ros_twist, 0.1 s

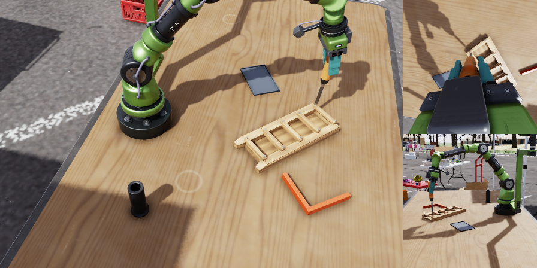R 525 162 201, 21 10 -97, 34 -94 -2, 39. Camera 374 -794 888, -16 65 -74, 97 24 1

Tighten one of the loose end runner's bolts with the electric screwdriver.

twist: {linear: {x: -0.002, y: 0.009, z: -0.001}, angular: {x: 0.00, y: 0.00, z: 0.00}}
gripper: {position: 0.029}
